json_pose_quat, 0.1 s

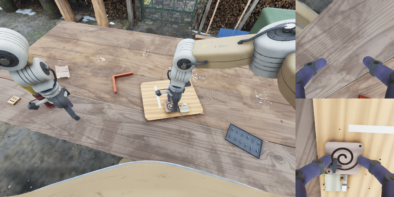R 411 -118 51, 1 -1 -100, 99 15 1, 45, tips 0 -31 146, 0 30 146. L 341 323 117, 0 0 -100, 77 64 0, 62, tips 0 39 146, 0 -39 147. Base. Head 0 57. Camera 92 2 604, 54 0 -84, 0 -100 0
{"right": {"position": [0.411, -0.118, 0.051], "rotation": [0.006, 0.653, 0.757, 0.001], "gripper": 0.045, "thumb": [0.000, -0.031, 0.146], "index": [0.000, 0.030, 0.146]}, "left": {"position": [0.341, 0.323, 0.117], "rotation": [0.000, -0.424, -0.906, 0.000], "gripper": 0.062, "thumb": [0.000, 0.039, 0.146], "index": [0.000, -0.039, 0.147]}, "base": [0.000, 0.000, 0.000], "head": [-0.001, 0.994]}

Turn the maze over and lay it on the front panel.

{"right": {"position": [0.411, -0.119, 0.044], "rotation": [0.006, 0.653, 0.757, 0.002], "gripper": 0.030, "thumb": [0.000, -0.003, 0.136], "index": [0.000, -0.011, 0.128]}, "left": {"position": [0.340, 0.323, 0.116], "rotation": [0.001, -0.424, -0.906, 0.001]}}
